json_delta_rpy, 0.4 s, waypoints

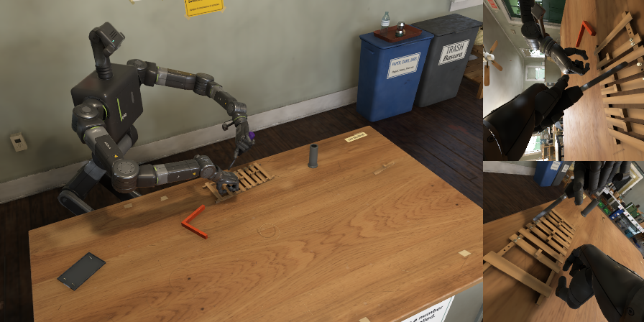R 570 -137 801, -1 0 -100, 67 75 0, 4, tips 17 33 106, 18 60 108, 6 43 74, -10 40 66, -22 39 59. L 645 13 913, 70 -22 -68, 17 98 -14, 0, tips 64 -96 79, 21 -29 72, 5 -27 62, -11 -25 57, -29 -45 74. Base. Camera 1045 -1456 2001, -24 77 -59, 96 26 -5

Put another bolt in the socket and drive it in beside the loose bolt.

{"right": {"position": {"x": 0.0, "y": 0.2, "z": -0.3}, "thumb": {"thumb_x": -0.1, "thumb_y": 0.1, "thumb_z": 0.0}, "index": {"index_x": 0.0, "index_y": -0.1, "index_z": -0.1}, "middle": {"middle_x": 0.1, "middle_y": 0.0, "middle_z": -0.4}, "ring": {"ring_x": -0.1, "ring_y": 0.0, "ring_z": -0.8}, "little": {"little_x": 0.1, "little_y": 0.1, "little_z": 0.0}}, "left": {"position": {"x": 0.0, "y": 0.4, "z": 6.4}, "rotation": {"roll": 0.0, "pitch": 0.2, "yaw": 0.0}, "thumb": {"thumb_x": -0.2, "thumb_y": 0.4, "thumb_z": 1.0}, "index": {"index_x": 0.7, "index_y": 0.3, "index_z": -3.9}, "middle": {"middle_x": 0.2, "middle_y": -1.2, "middle_z": -1.4}, "ring": {"ring_x": -0.1, "ring_y": -0.9, "ring_z": -2.7}, "little": {"little_x": 0.0, "little_y": 0.1, "little_z": -0.2}}, "base": {"forward": -0.2, "left": 0.0, "turn_left": 0.0}}
